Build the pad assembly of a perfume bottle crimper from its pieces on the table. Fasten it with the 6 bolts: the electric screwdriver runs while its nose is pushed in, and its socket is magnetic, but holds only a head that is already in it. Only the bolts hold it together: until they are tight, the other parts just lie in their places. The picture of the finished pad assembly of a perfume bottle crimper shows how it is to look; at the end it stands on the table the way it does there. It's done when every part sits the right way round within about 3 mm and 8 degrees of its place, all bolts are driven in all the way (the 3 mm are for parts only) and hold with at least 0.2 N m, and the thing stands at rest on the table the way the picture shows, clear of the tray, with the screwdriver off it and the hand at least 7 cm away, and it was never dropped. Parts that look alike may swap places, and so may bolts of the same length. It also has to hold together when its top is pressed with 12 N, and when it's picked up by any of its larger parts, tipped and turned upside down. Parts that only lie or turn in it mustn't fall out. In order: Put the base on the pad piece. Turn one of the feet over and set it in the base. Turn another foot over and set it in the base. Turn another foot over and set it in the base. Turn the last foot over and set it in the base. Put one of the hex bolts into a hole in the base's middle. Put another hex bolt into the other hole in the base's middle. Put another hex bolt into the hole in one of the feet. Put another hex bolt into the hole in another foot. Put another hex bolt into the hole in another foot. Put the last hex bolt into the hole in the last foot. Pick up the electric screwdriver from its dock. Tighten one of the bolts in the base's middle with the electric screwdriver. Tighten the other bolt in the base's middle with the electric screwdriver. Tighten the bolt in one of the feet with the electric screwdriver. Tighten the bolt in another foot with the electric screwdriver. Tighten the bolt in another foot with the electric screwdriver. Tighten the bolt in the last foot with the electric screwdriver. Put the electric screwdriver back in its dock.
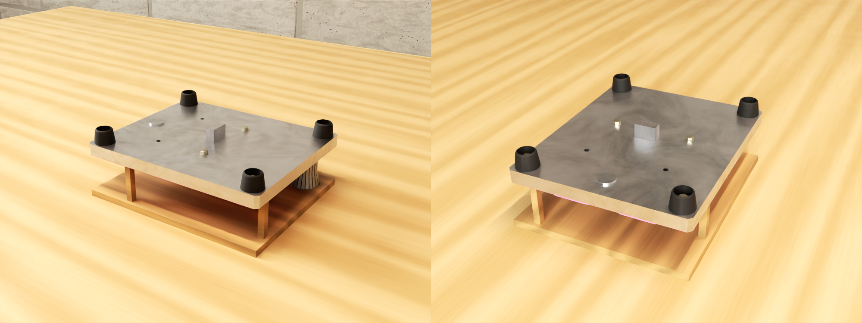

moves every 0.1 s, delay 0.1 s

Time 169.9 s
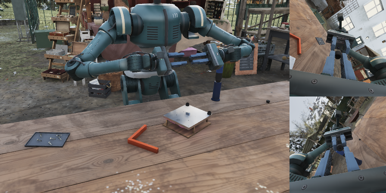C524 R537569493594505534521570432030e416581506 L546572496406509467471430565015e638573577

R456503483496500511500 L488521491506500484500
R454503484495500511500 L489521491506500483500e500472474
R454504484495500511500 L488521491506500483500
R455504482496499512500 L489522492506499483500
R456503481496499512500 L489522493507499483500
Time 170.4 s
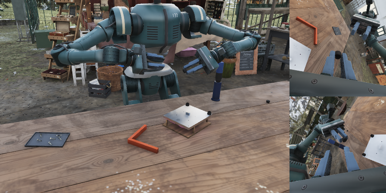C524 R514571485592524532508568427030e404569511 L540582491412537470452434558015e638562566

R456502482496500512500 L489520492507500483500
R458503484496500511500 L489519492506500483500
R463503486496500510500 L490519493506500483500
R469503488497500508500 L490519493506500483500
R476502491498500506500 L490519493507500483500
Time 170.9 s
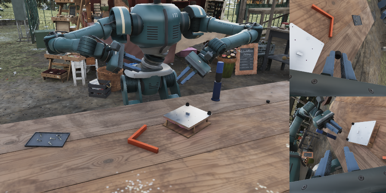C524 R492572476584544530495563422030e397557516 L534594487429566475433446551015e631550550

R483501494498500504500 L490519492506499483500
R490501497499499503500 L491519493506499483500
L491519494506500483500
R500500500500500500500 L491519494506500483500
L491519494506500483500e462488476
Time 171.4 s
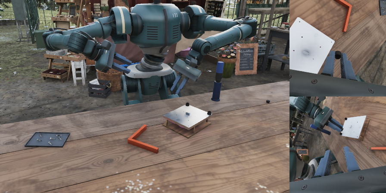C524 R483573473581551530491560421030e395555518 L528606483456589485417467545015e612541532

Re499498500 L491518493506500483500
L491516493506500483500
L491515493506500484500
L491516493506500484500
L492517494505500487500
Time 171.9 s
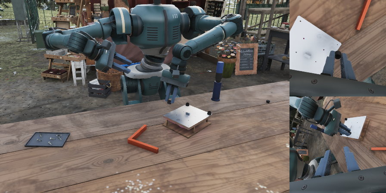C524 R483573474581551529491560421030e395554518 L523615479486599496410489542015e588539522

L494518495503500490500
L497517497502500494500
L499515499
L501510500
hold
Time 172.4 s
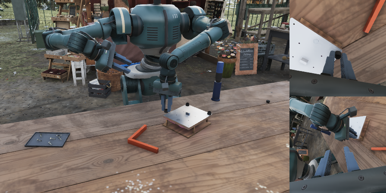C524 R483573473581551529491560421030e395554518 L521623478499600501409499542015e579543520

hold
hold
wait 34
L500503500
L500507501
L500508501
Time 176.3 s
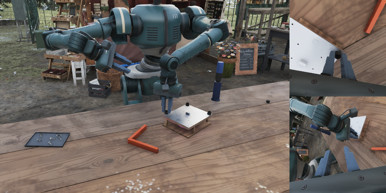C524 R483573474581551529491560421030e395554518 L522625478499600501409499542015e579544520

L500506501501500500514
L500503500501500500513
hold
hold
L500499500
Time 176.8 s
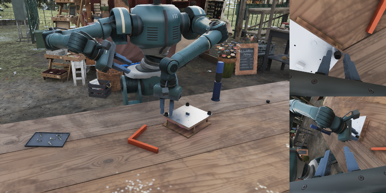C524 R483573473581551529491560421030e395554518 L522627478499600502409499542028e579546520

L501491501
L503482502
L516480507
L532485514
L543491519
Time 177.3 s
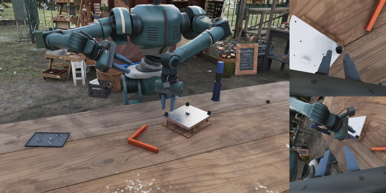C524 R483573473581551529491560421030e395554518 L524621479499600501409499542028e583541520

L548496522
L549499522
L548500522500500500504
L549502522e540491525
L549503522500500499497
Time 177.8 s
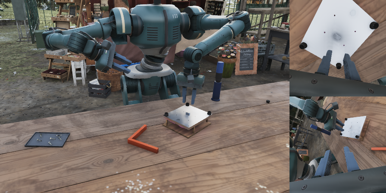C524 R483573473581551529491560421030e395554518 L552619492499600501409499542032e612534533

L548502521
R500501500 L549501520
L549500520
L549501522
L548502522
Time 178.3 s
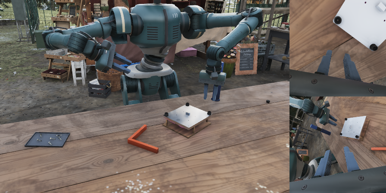C524 R483573473581551529491560421030e395553518 L576620501500600500409499542029e628533547

L547501521500500500504e523499540
L547501520
L547501521
L548501522501499500497e517512545
L548500522
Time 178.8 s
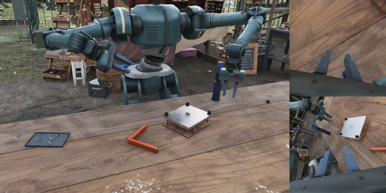C524 R483573473581551529491560421030e395554518 L602620513499600500409499542033e641534570

L549501522
L549500521500500499500
L549500521
L549500521
L549500522500500500504
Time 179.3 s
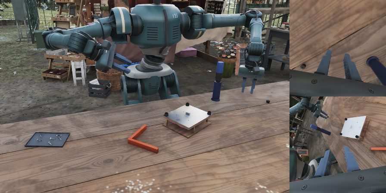C524 R483573474581551529491560421030e395554518 L632620526499600501409499541030e646540597

L549501522
L548503521
L545506519
L539512516
L531518513
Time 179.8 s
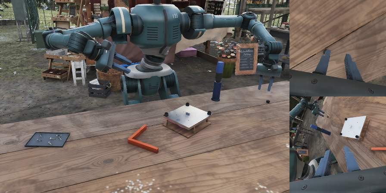C524 R483573474581551529491560421030e395554518 L655622536499600501409499541034e646543607

L520524508
L510527504500500499503
L503524501
L501518500
L500510499
